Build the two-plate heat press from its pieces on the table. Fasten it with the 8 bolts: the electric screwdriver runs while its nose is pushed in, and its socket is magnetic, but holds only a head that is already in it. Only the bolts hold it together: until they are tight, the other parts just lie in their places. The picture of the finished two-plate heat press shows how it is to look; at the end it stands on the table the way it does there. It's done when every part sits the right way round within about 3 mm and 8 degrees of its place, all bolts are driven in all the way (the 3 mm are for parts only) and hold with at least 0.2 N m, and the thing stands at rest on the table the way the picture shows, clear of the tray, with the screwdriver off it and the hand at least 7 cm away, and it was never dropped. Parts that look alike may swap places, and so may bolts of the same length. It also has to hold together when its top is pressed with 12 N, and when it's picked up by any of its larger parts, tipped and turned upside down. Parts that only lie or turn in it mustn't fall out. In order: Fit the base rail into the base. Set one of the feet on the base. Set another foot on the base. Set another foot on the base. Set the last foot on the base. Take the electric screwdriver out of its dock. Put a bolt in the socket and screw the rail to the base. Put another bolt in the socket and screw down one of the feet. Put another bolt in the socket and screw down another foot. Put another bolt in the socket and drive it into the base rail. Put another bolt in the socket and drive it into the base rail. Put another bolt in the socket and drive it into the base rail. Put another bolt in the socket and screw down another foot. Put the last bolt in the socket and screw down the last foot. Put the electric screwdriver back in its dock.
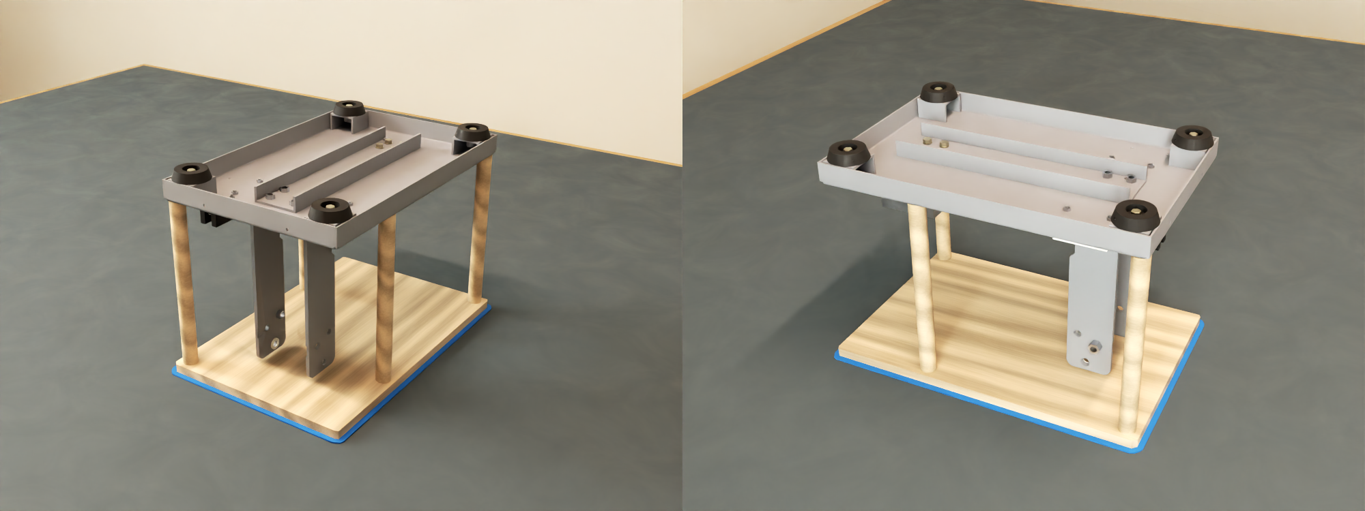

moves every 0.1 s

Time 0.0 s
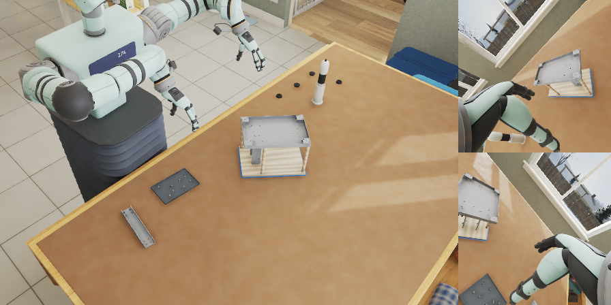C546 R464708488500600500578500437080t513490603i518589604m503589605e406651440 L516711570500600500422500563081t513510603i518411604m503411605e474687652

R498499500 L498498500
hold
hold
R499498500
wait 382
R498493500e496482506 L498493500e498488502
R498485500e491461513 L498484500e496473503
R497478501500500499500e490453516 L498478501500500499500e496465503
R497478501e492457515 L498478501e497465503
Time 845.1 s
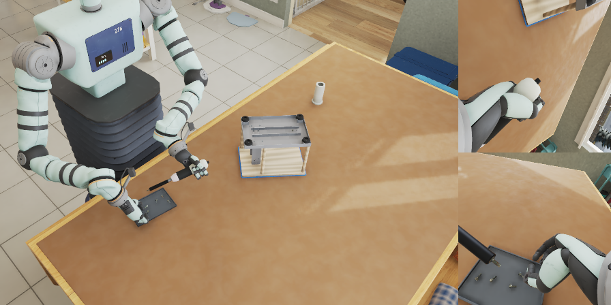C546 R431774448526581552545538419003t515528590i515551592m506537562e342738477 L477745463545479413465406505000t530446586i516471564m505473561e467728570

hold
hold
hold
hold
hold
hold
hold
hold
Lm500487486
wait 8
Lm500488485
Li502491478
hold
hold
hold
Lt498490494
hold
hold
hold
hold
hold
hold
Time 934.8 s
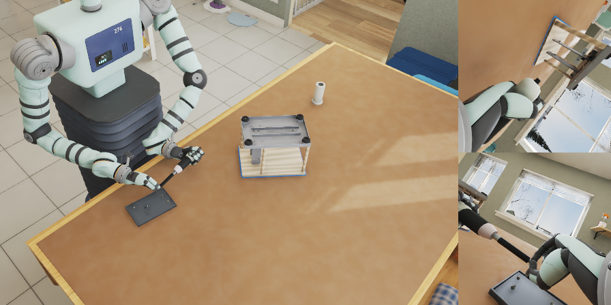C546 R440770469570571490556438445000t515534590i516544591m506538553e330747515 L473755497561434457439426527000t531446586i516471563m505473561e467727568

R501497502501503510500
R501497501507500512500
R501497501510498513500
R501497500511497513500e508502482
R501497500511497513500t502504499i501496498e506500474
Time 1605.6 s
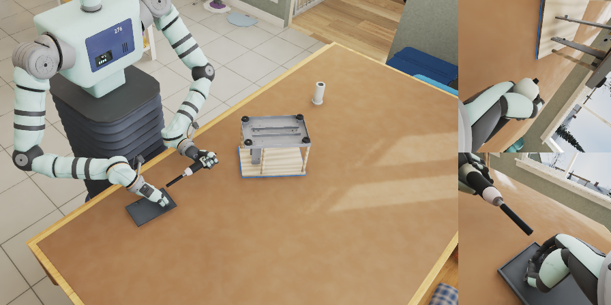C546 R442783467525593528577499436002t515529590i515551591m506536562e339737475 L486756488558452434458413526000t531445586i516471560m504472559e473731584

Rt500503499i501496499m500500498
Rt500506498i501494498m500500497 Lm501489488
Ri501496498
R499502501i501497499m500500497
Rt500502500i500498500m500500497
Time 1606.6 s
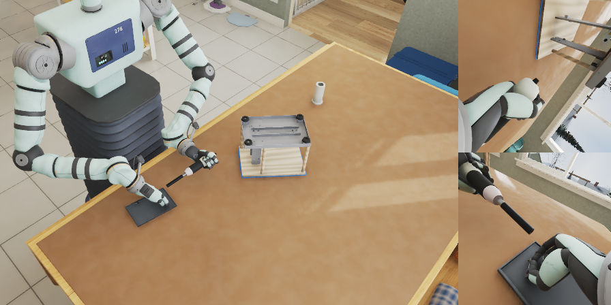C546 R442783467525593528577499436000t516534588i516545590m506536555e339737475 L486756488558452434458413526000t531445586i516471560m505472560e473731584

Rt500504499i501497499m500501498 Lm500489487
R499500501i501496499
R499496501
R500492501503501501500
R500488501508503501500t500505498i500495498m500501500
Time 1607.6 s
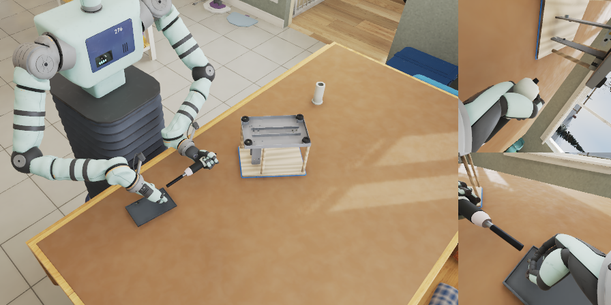C546 R442776468525582552570523432000t515534590i516545591m506538553e341733470 L486756488558452434458413526000t531445586i516471560m505472560e473731584

R500489502517506502500
R499489502517505502500
R500489502517505502500
R501491502514505502500
R503494504508503501500
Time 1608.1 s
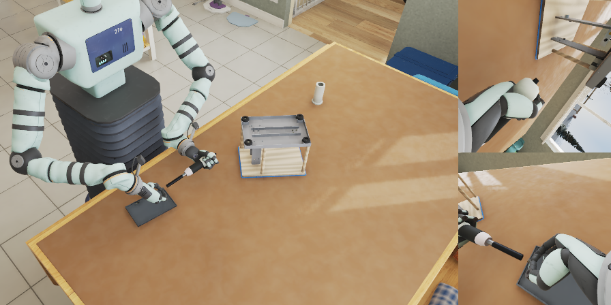C546 R443771469528563572561546436000t515534590i516545591m506538553e342731466 L486756488558452434458413526000t531445586i516471560m505472560e473731584

R504496505503501500500
R502497503501500500500
R500498502
hold
hold
Li502491481
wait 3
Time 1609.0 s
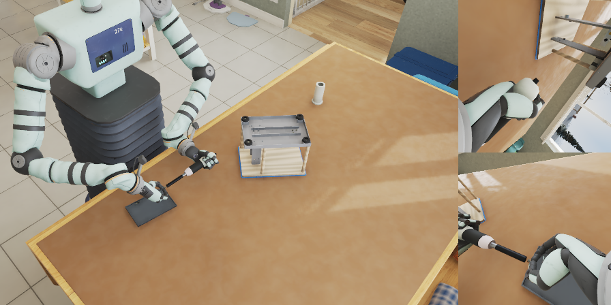C546 R444770470529561574560548437000t515534590i516545591m506538553e343731466 L486756488558452434458413526000t531445586i517471560m505472559e473731584

R501498502
R503498503
R503498503
R502498503
R501498503
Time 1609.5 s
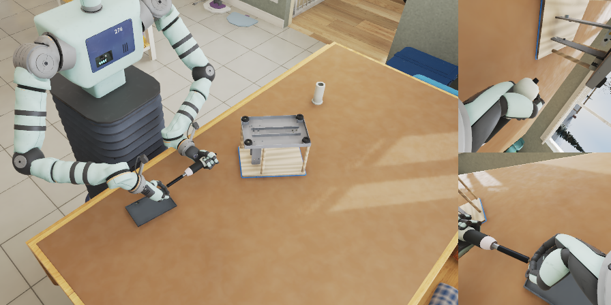C546 R445770471529561574560548437000t515534590i516545591m506538553e344731466 L486756488558452434458413526000t531445586i517471560m505472560e473731584

R501499503
hold
R500500502
R500499502498499502500
R500498502495497505500
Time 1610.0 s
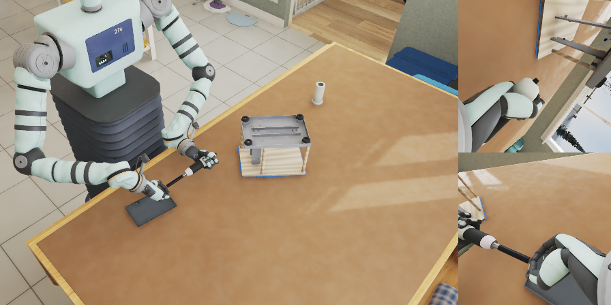C546 R445770471527563573560548436000t515534590i516545591m506538553e345731466 L486756488557452433457413526000t531445586i517471560m505472559e474731584

R501497501493495507500
R501497501491493509500 Lt497491494
R501496501491493510500
R501496501492493509500
R501497501494495506500
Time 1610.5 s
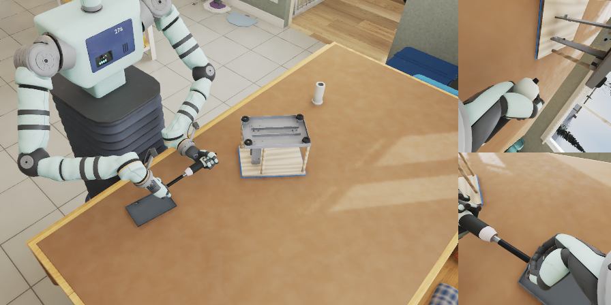C546 R445770471508576565560548436000t515534590i516545591m506538553e352727461 L486756488557452433458413526000t530445586i517471560m505472559e474731584

R500498501 Li501491481
R499498501497500499500
R499498502493501495500t502505497
R499498502490502493500
R500498502488503492500
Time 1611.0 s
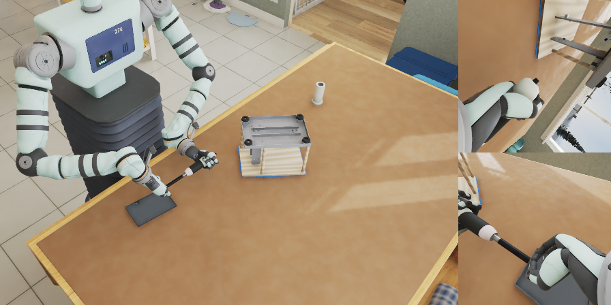C546 R445770471514583555562536430000t515534589i516545591m506538553e350727462 L486756488557452433458413526000t530445586i516470560m505472559e474731584

R500498502487503491500
R500498502486502490500
R499498503486502490500
R499498503486503490500
R500498502486503490500
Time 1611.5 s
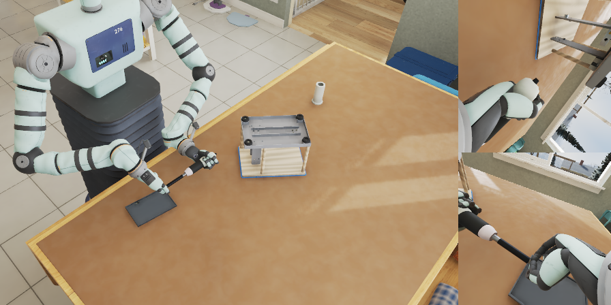C546 R445770470531590531562505422000t515534589i516545591m506538553e343733469 L486756488557452433458413526000t530445586i516470560m505472560e474731584

R500498502486502490500
R500499503486502490500
R500499503486503490500t502505498 Lt498491494
R500499503487503490500
R499499503487503490500
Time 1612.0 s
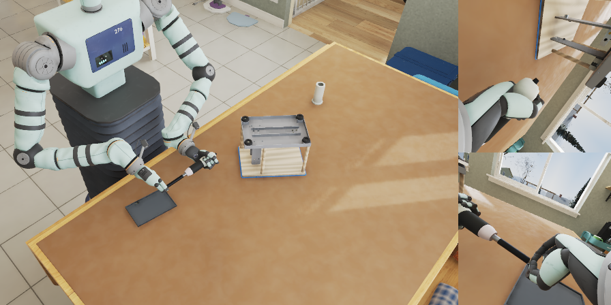C546 R446769470548587507557475422000t515535589i516545591m506538553e337739480 L486756488557452433458413526000t530445586i516470560m505472560e474731584

R499500502486503490500
R500500502486502491500
R501499503489502496500
R501498503495503504500
R501498502502502510500
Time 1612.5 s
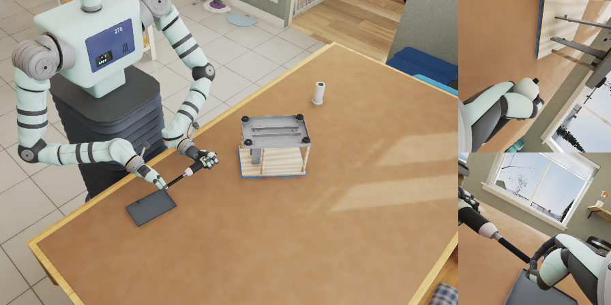C546 R446770470552585490552460425000t515535589i516544591m506538553e335743490 L486756488557452433458413526000t530445586i516470560m505472560e474731584

R501498501508500511500
R501498500512498510500
R500498500513497510500
R500498500513497511500e513493482
R501497500513498511500i501495497
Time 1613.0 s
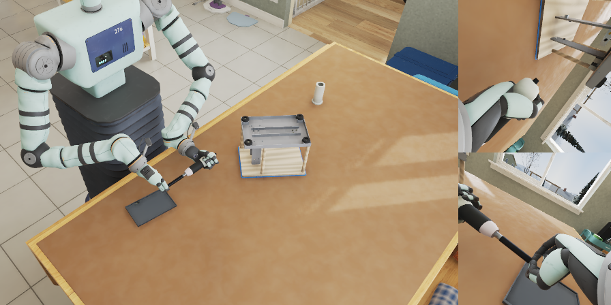C546 R446770470534593511560487421000t515535589i516544591m506538553e341741483 L486756488557452434458413526000t530445586i516470560m505472560e473731584

R501497500514497511500
R501498501514497510500
R501498501513497510500t501503499i501497498m500499501
R500498500513497511500t500502499i500498499m500499502 Lt499491494
R500498500514497511500
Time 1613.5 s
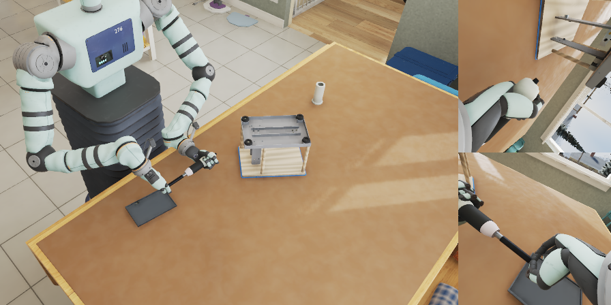C546 R445770471515592536563519425000t515535589i516544591m506537554e349738476 L486756488557452434458413526000t531445585i516470560m505472560e473731584

R501498500514498510500m500500502
R501498500513498510500
R501499500513497510500
R500498500511498509500m500500501 Li502491481
R500498500507499506500
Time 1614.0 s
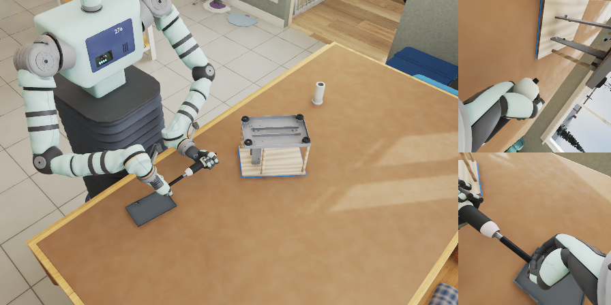C546 R445770471498583556560546435000t515535589i516544591m506537556e357734470 L486756488557452434457413526000t531445585i517471560m505472560e473731584

R499498500503499503500
hold
hold
hold
Lt497491495
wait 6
Rt501500500i500500499m500500502
Rt500496500i499504500m499501503
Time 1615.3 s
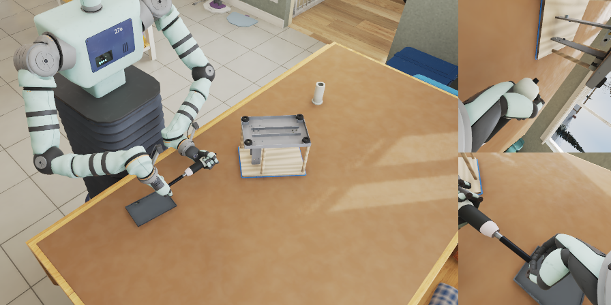C546 R445770471496582558560548436000t515535589i516544591m506537557e358733469 L486756488558452434457413526000t531446586i517471560m505472560e473731584

R498499499t500493501i499507501m499499506
R495499497t499493501 Li501491481
R492500495 L500495503
R491500494 L500490505e507496503
R495500497 L499483509
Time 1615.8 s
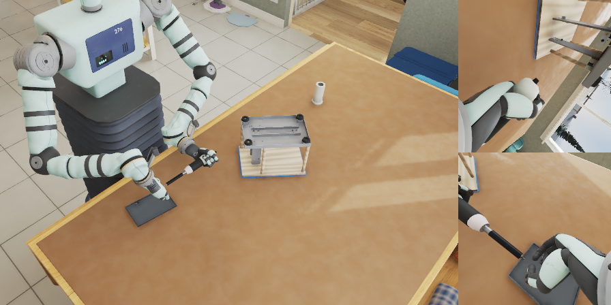C546 R442770468496582558560548436003t514528590i515551592m505536562e356733468 L486755489558452434458413526000t531446586i516470560m505472559e475730585

R500500500 L500477512
L500474514t498490493
R502499501 L500475514e512493512
L500480511499500500500
L500486507
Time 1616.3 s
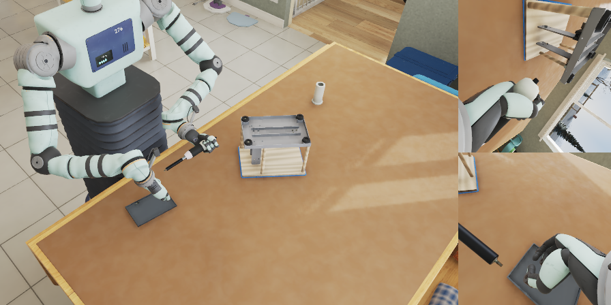C546 R443771468496582558560548436003t514527590i515551592m505536562e356733468 L486743495557453433458413526000t531446586i516470560m505472559e480728591

L499492504
hold
hold
hold
hold
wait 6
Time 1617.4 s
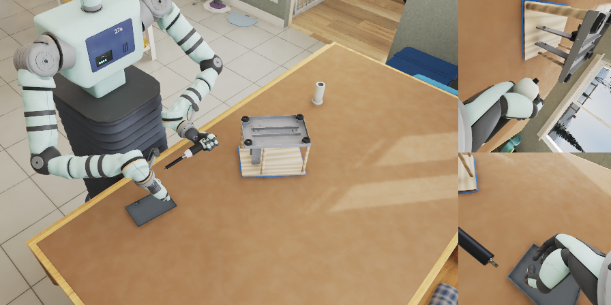C546 R443771468496582558560548436003t514527590i515551592m505536562e356733468 L486742496557452434458413526000t531446586i516470560m505472559e481728592

hold
Lt497491494
hold
hold
hold
hold
hold
hold
Lt498491494
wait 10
Li502492481
hold
hold
Lt498491494
hold
hold
hold
Lt498491494
hold
hold
hold
hold
hold
hold
hold
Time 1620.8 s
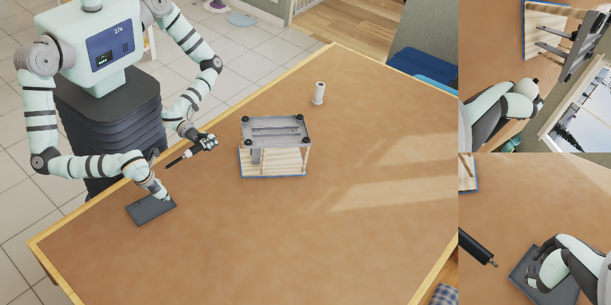C546 R443771468496582558560548436003t514527590i515551592m505536562e356733468 L486742496557452434458413526000t531445586i517471560m505472559e481728592

hold
hold
hold
hold
Li501491481
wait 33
